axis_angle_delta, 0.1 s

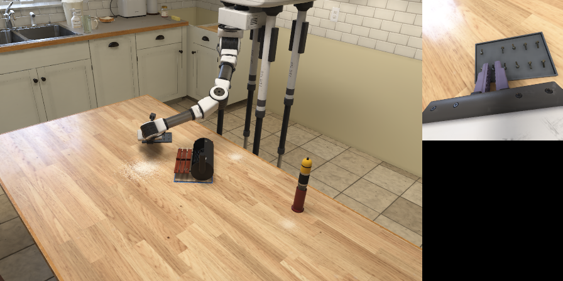R 748 -16 18, -42 -67 -62, -85 53 0, 11. Base. Camera 1571 1298 891, -60 -63 -50, -74 67 4

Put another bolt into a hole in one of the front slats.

position: 0.0 0.0 -0.1; rotation: 0.98 -0.09 -0.18 0.2; gripper: 0.8
